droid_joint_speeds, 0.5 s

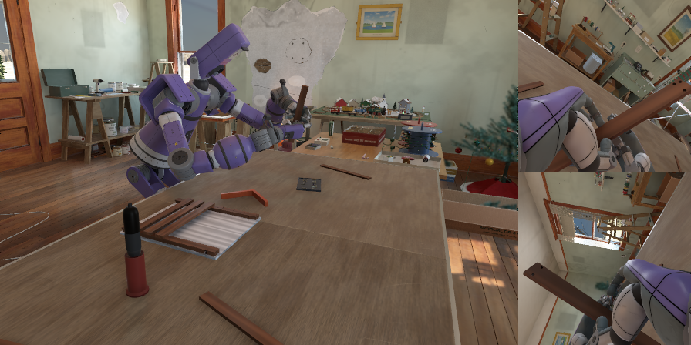R joints 73 36 -36 100 -56 27 -132, 574 -13 1034, -17 91 38, 94 26 -21, 23, tips 16 21 107, 16 73 108, 6 43 74, -10 40 66. L joints 84 33 -34 121 47 -68 108, 567 1 1025, 17 -93 -34, -94 -25 22, 11, tips 17 -28 107, 18 -65 108, 6 -45 63, -10 -43 55. Torso joints 309. Base. Camera 1010 -1386 1237, -38 88 -29, 91 40 2

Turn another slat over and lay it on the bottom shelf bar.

[0.09, -0.02, -0.13, 0.05, -0.09, -0.13, 0.13, 0.76, 0.000, 0.000, 0.000, 0.000, 0.000, 0.000, 0.000, 0.000, 0.000, 0.000, 0.000, 0.000, 0.00, 0.00, 0.00, 0.00, 0.00, 0.00, 0.00, 1.00, 0.000, 0.000, 0.000, 0.000, 0.000, 0.000, 0.000, 0.000, 0.000, 0.000, 0.000, 0.000, 0.000, 0.000, 0.000, 0.000]
